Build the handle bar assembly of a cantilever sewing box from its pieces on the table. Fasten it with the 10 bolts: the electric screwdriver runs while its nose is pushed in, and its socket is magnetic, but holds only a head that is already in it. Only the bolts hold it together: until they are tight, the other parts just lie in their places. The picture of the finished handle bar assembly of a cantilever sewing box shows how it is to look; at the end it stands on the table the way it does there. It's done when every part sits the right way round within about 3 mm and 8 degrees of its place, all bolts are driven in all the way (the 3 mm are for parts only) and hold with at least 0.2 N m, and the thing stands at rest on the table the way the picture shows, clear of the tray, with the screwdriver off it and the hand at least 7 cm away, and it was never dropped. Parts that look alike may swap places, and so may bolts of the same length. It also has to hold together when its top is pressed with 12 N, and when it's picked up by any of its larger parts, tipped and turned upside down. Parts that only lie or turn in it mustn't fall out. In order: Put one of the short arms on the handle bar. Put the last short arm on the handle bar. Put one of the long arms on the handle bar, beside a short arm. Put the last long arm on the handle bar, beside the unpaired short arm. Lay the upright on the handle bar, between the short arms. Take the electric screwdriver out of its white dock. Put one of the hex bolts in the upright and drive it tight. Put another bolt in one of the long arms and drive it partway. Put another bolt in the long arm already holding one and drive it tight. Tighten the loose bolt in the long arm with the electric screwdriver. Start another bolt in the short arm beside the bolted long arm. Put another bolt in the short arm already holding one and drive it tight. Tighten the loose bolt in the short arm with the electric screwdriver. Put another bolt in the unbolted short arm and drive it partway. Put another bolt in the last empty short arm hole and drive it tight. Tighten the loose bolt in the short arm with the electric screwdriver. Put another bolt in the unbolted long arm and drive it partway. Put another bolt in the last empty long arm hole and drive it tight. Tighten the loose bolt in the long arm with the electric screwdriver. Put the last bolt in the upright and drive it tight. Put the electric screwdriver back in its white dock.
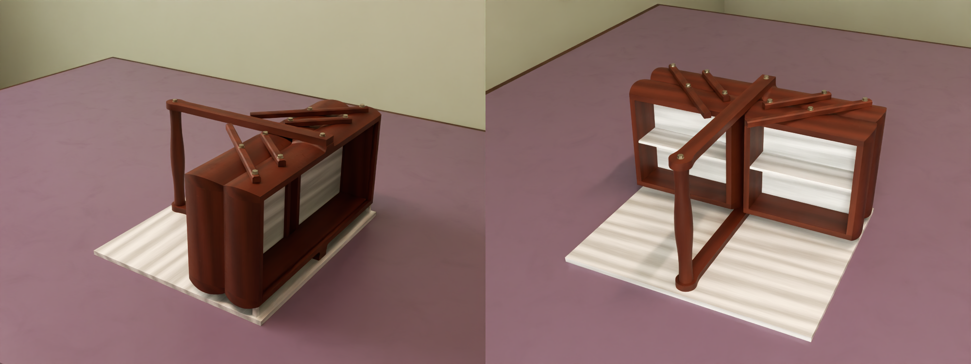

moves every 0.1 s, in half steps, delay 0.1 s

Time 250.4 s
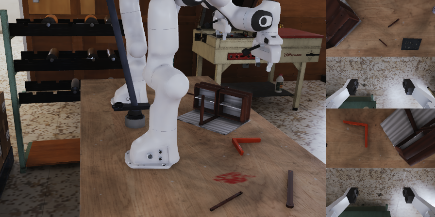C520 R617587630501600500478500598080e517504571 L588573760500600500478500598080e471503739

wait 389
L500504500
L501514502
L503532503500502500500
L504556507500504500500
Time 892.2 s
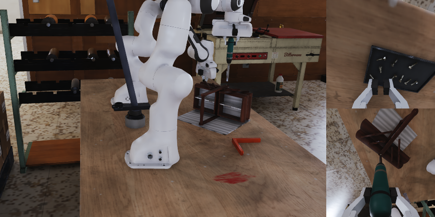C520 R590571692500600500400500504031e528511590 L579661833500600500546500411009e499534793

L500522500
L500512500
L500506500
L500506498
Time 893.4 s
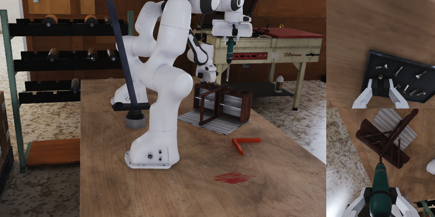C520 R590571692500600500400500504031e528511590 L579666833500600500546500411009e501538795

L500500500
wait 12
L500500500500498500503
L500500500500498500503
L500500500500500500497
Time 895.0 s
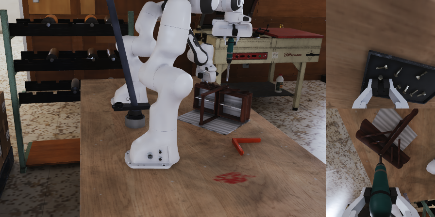C520 R590571692500600500400500504031e528511590 L579667833499600500547500412010e501538795

hold
hold
L502500500
L505500503
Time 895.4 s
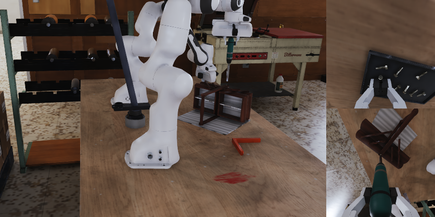C520 R590571692500600500400500504031e528511590 L579667833499600500547500412004e501538795

hold
L502500500500500500495
hold
hold
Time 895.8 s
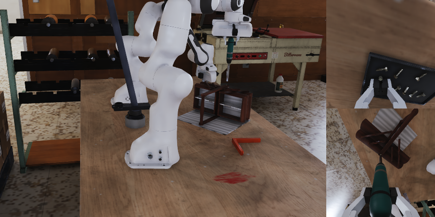C520 R590571692500600500400500504031e528511590 L580667833499600500547500412004e501539795

hold
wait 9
Le492504508
hold
hold
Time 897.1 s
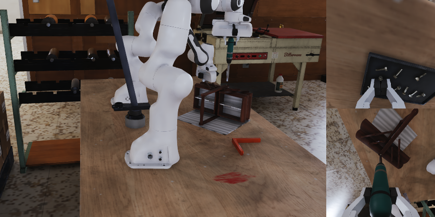C520 R590571692500600500400500504031e528511590 L580667833499600500547500412002e501539796

hold
hold
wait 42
R495492505 L500492500
R487484511 L502480500
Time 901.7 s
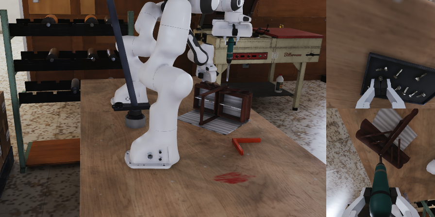C520 R590571692500600500400500504031e528511590 L580667833499600500547500412002e500539796

R472468522 L501460494500498500500
R459456531500500498500 L499448481498494501500
R448442541 L500444452494480507500
R443436547 L498454425490464514500
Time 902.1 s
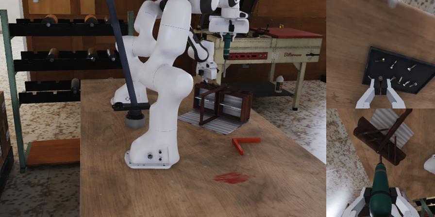C520 R585565696500600500400500504031e527511591 L580659832500600499549500413002e498534793

R442436551 L498464417489452520500
R442438551 L494470426488446524500
R448448545 L494474433489442526500
R456456536 L496476435491442527500
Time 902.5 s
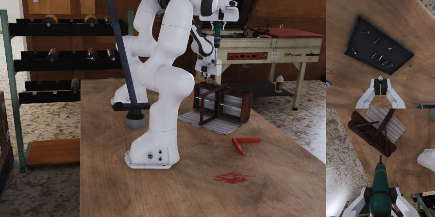C520 R572552707501600500400501504031e527513597 L579651817489599490574502433002e499527785

R470470528 L496478435493444529500
R481480518 L495476437495446530500
R494490509 L496474435496446532500
L497474437497446534500
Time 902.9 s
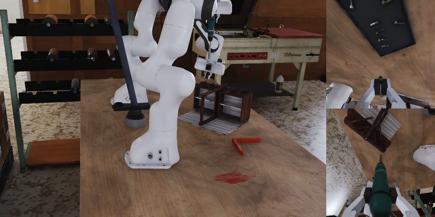C520 R566545713501600500400501504031e527517602 L578646803476595479594516469002e502524779

L499474440499448535500
L499474440501448537500
L497474439505450538500
L497476439506452541500
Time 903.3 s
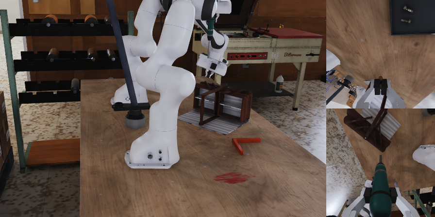C520 R565545713501600500400501504031e527517603 L577641792466588469593537502002e505523775

L497474437506452541500
L495476437508454543500
L495476439510456544500
L495476437511458546500
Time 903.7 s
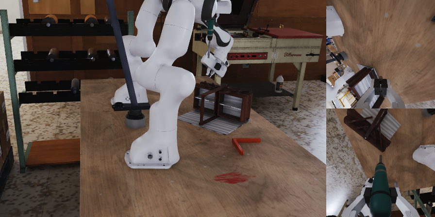C520 R565545713501600500400501504031e527517603 L576635777453577457567563539002e508523772

L497474439513460547500
L497474437515462547500
L497476439515464547500
L497474439514466549500
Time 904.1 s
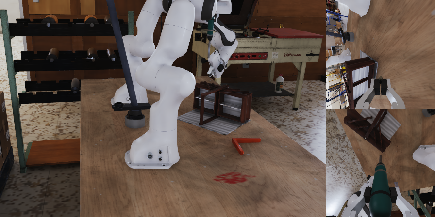C520 R565545713501600500400501504031e527517603 L575629764443564449528574562002e512525769

L497474439516468551500
L499472440518470552500
L499472438520474552500
L499472438522476553500
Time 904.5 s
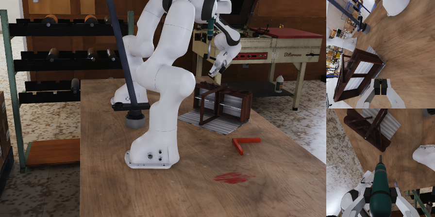C520 R565545713501600500400501504031e527517603 L574624751436549441484566573002e516526766

L499474440521478555500
L498474442521478555500
L497472439521482555500
L496470435521484555500
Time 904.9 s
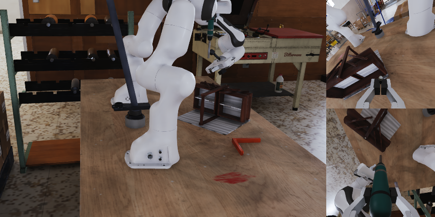C520 R565545713501600500400501504031e527517603 L574618738430533437449540576002e520529763

L490474423520488550500
L484480416518490544500
L470494422511494530500
L461512443505498514500
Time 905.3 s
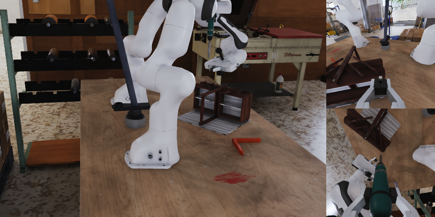C520 R565545713501600500400501504031e527517603 L573613725427518434434509575002e522529758

L466516465
L478512480
L491506494
hold
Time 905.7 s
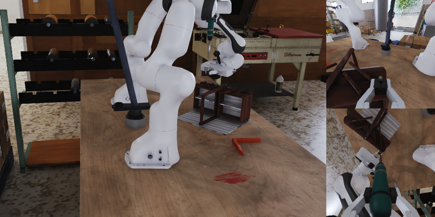C520 R565545713501600500400501504031e527517603 L566614714426513434433499574002e520527755

hold
hold
L500502500
hold
L498500500
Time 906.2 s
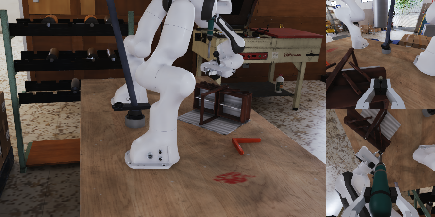C520 R565545713501600500400501504031e527517603 L565615713427513433433500574002e520526755

hold
hold
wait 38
R500506500
R500516500
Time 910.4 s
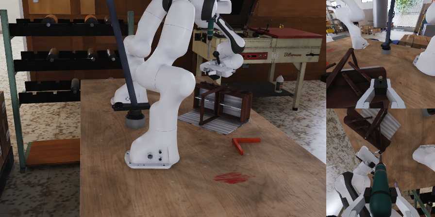C520 R565545713501600500400501504031e527517603 L565615713427513433433500574002e520526755

R500532500
R498544500
R499552498
R500548498
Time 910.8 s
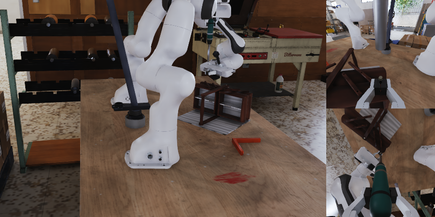C520 R565552713501600500400501504031e527516601 L565615713427513433433500574002e520526755

R502536499
R500522500
hold
R498500500
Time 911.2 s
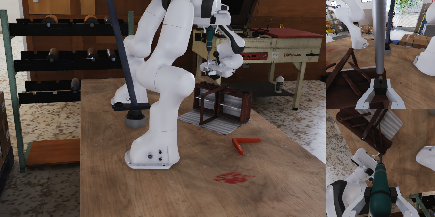C520 R565560713501600500400501504031e526515600 L565615713427513433433500574002e520526755

R500498500
hold
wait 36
R500500500500504500500
R500506500500518500500
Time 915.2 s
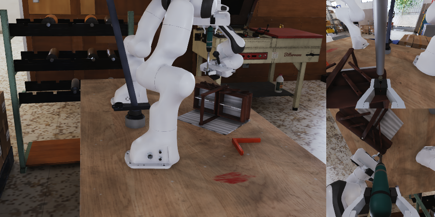C520 R565560713501600500400501504031e526515599 L565615713427513433433500574002e520526755

R500510502500532500500
R500510502500536500500
R500508500500536500500
R500506500500538500500
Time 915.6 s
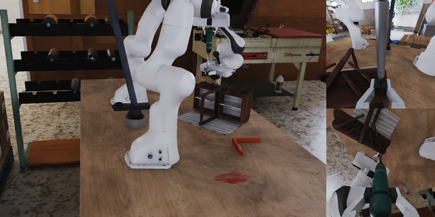C520 R565562713501600500403501523031e526515600 L565615713427513433433500574002e520526755

R498504500500532500500
R498504500500518500500
R500504500500514500500
R502504500500538502500
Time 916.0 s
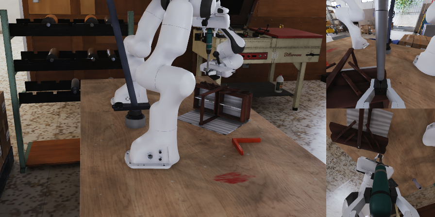C520 R565563713501600500410501544031e525514599 L565615713427514434433500574001e520526755

R502504500500562502500
R500502500500526500500
R498502500500464500500
R500502500500430500500
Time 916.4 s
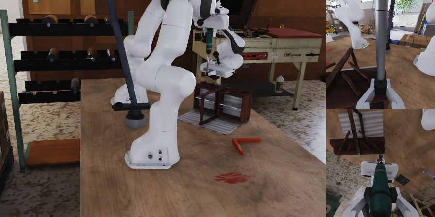C520 R565564713501600500425500567031e525515600 L565615713427514434433500574001e520526755

R500502500500424500500
R500502500500424500500
R498502500500424500500
R500502500500424500500
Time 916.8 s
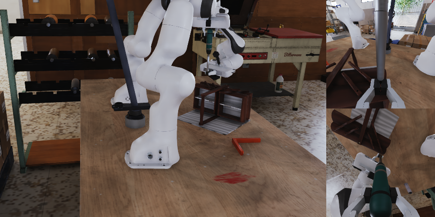C520 R565563713501600500402501518030e526515599 L565615713427514433433500574001e520526755

R500500500500426500500
R500500500500470500500
R500500498500532500500
R500500498500570500500
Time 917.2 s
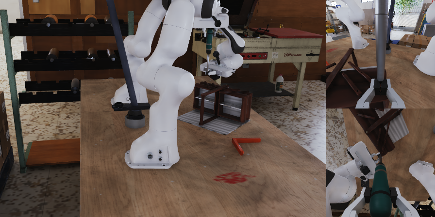C520 R565564713501600500404501474031e527515599 L565615713427514433433500574002e520526755

R500500500500578500500
R500500500500578500500
R500500500500576500500
R500500500500576500500
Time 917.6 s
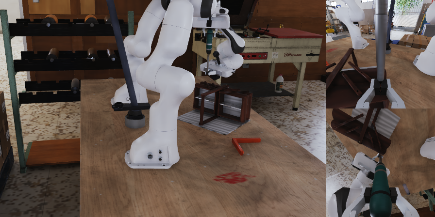C520 R565564713501600500404501528031e526514599 L565615713427513434433500574001e520526755

R500500500500574502500
R500500500500552500500
R500502502500522500500
hold
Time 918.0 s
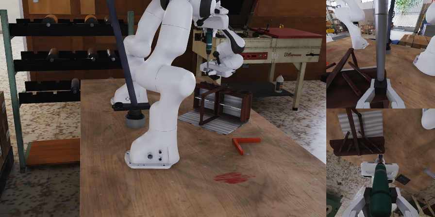C520 R565564713501600500428500569031e525514600 L565615713427513434433500574001e520526755

hold
hold
hold
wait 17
R500502500500490500500 L500498500500500500540
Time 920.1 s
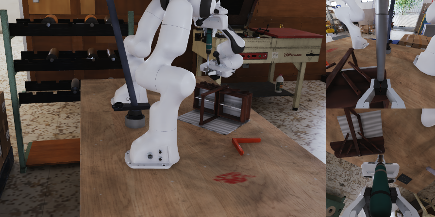C520 R565564713501600500431501572031e525515600 L565615713427514434433500574001e520526755

R500502500500462500500 L500498500500500500540
R500502498500436502500 L500498500500500500540
R500502498500426500500 L500498500500500500540
R500498498500424500500 L500500500500498500533
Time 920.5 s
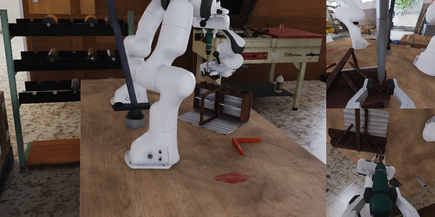C520 R565565713500600500411500546030e526515600 L565615713427514434433500574030e520526755

R498494500500426500500
R500496500500452500500
R502498500500482500500
R498504500
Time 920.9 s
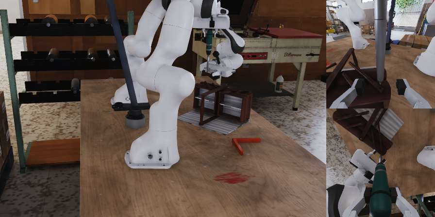C520 R565564713501600500400501504030e526515599 L565615713427514433432500574055e520526755

R494514499
R488526497
R486534497
R488530497
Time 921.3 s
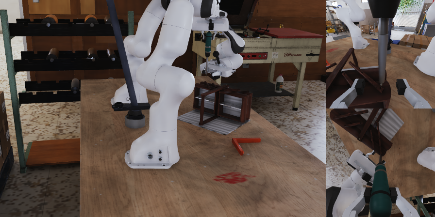C520 R563569713501600500400501504030e526514599 L565615713427514433432500574055e520526755

R493520496
R495508497
R498502500
hold
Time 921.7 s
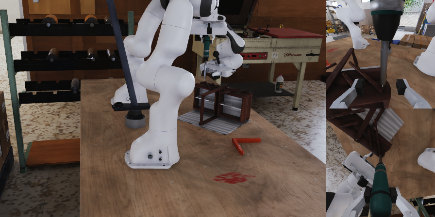C520 R562573712501600500400501504030e525513598 L565615713427514433432500574055e520526755

hold
hold
hold
hold
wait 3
